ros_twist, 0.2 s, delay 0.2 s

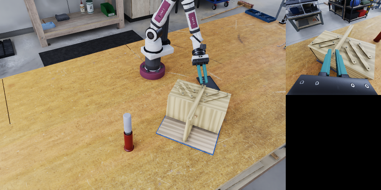R 415 38 196, 78 -36 -52, -49 -86 -13, 13. Camera 1007 -669 880, -64 38 -67, 50 86 1

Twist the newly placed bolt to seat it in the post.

twist: {linear: {x: -0.005, y: -0.006, z: -0.001}, angular: {x: 0.52, y: 0.32, z: 0.31}}
gripper: {position: 0.008}
